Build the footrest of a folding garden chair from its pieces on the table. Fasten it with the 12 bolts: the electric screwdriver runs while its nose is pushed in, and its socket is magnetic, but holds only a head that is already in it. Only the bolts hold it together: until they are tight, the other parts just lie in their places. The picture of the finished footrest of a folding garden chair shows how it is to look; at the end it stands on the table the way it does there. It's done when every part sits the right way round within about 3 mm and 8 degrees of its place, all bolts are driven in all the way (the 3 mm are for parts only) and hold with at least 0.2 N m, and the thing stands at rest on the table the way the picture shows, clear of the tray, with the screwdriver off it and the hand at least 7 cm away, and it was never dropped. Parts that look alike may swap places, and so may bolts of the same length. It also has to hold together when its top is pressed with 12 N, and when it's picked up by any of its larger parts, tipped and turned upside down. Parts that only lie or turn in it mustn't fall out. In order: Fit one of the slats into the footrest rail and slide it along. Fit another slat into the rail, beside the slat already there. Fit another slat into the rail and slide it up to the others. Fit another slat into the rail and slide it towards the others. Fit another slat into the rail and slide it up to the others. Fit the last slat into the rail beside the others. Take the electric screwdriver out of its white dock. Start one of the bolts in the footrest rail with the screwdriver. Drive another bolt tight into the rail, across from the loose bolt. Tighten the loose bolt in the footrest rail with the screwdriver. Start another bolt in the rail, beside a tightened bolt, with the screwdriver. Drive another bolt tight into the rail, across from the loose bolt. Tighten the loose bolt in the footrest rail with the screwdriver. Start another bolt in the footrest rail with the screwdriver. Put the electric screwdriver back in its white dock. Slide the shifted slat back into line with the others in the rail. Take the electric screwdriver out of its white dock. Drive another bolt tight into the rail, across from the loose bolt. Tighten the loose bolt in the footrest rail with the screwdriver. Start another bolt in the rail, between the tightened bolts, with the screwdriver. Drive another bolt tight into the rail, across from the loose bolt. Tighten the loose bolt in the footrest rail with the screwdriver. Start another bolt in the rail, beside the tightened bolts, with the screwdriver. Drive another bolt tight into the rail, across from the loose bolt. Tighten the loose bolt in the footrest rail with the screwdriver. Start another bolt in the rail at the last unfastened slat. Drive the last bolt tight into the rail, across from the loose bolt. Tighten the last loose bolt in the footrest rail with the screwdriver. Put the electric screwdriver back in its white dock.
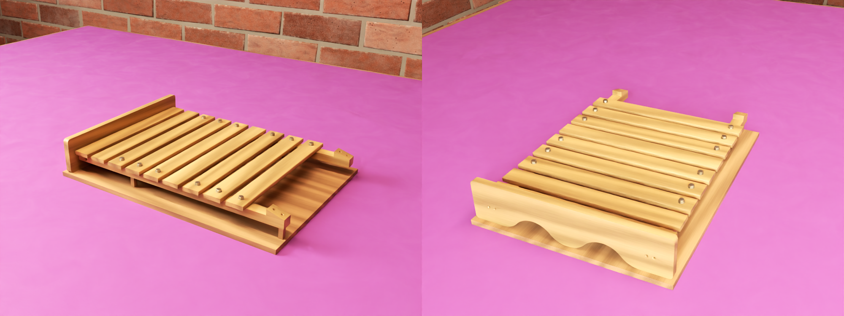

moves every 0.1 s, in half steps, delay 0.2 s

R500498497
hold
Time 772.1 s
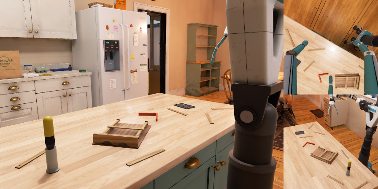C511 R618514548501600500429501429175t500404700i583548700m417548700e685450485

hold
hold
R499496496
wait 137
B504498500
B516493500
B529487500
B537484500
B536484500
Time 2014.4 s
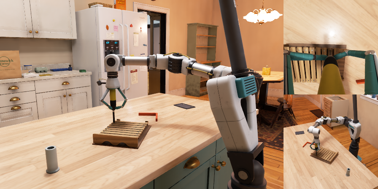C511 R458583552499600502567499574019t500483665i515507666m487507665e547513555

hold
R500506497
R500506497500502500500
hold
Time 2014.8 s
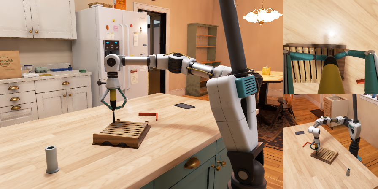C511 R458583552498600502568499573019t500483665i515507666m487507665e548513555

hold
hold
hold
R500506497500502500500i473485477m518487486
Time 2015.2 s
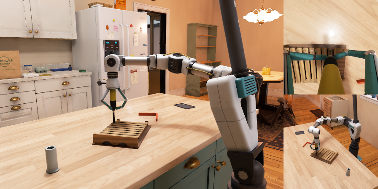C511 R458583552498600502569499573019t500483665i515507666m487507665e548513555

R500496497500500500500t500521486i472488478m516483486
Rt500522485i471487477
Rm516483485
hold
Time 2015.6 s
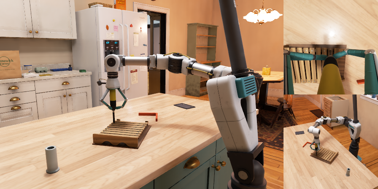C511 R457582551498600502568500573020t500483666i516504666m489511665e548513555

Rm517482485
Ri471488477
hold
R502498496m516481485
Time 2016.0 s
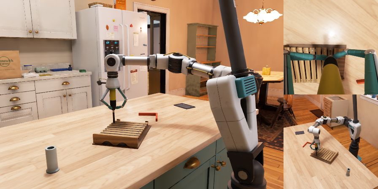C511 R457583551498600502568500573020t500483666i516504666m489510665e548513555

hold
R502496496i471489477
Rm517480484
hold
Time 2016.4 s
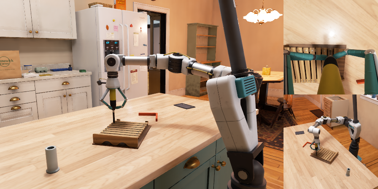C511 R457583551498600502568500573020t500483666i516504666m488510666e548513555

hold
Ri471490477
Rm516479484
hold
hold
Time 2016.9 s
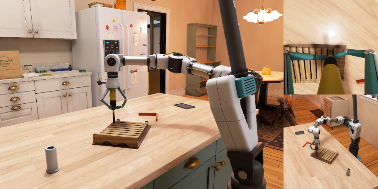C511 R457582552498600502568500573020t500483666i516505666m488510666e548513555

Ri471490478
hold
Ri471490478m517479484
Rm517479483
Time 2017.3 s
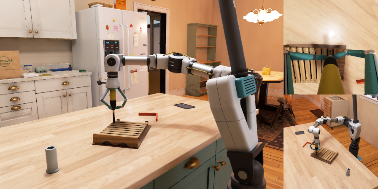C511 R457582552498600502568500573020t500483666i515505666m487509666e548512555

R502500496
R502502496i472490478
R502502496499502498500m518479483
R502504496
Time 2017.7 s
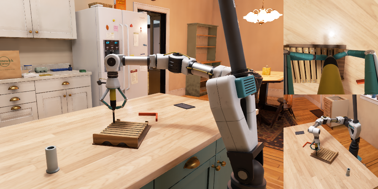C511 R457583552498600502568500573020t500483666i514506666m486509666e548513555

hold
R503504495
R503504495500502500500m518479483
hold
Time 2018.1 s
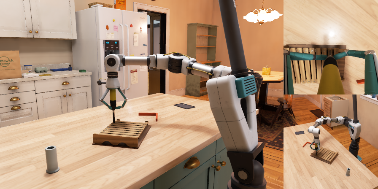C511 R457583552498600502569500573020t500483666i514506666m486508666e548513555

Ri472490479
Rm518478483
R500496497500500500500i471491479
hold
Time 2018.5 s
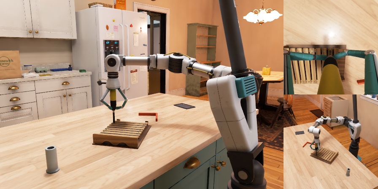C511 R457583552497600503569500573020t500483666i515506666m487509666e548513556

hold
hold
Ri474489479
hold
